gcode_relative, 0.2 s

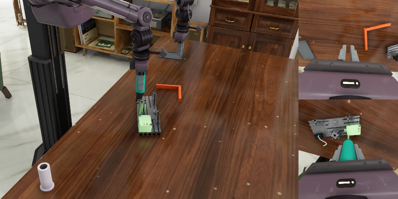R 495 -182 219, 1 -1 -100, 44 -90 1, 36. L 526 302 172, 1 0 -100, 0 -100 0, 12. Base. Camera 908 -1225 873, -28 79 -54, 93 36 4

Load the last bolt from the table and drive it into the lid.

T1 G91 G1 X0.0 Y0.0 Z0.0 A0.0 B0.0 C0.0 S26.2
